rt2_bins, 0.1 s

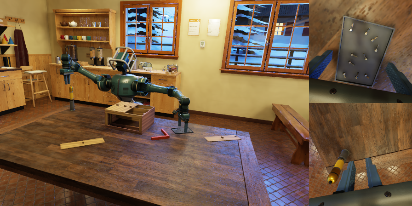R 450 -329 1046, 0 0 -100, 100 -3 0, 22. L 403 678 789, 0 0 -100, -85 -53 0, 110. Base. Camera 1824 882 1369, -92 -28 -27, -31 95 5

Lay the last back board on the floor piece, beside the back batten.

0 128 128 128 128 128 128 204 133 120 140 128 128 128 0 128 128 128
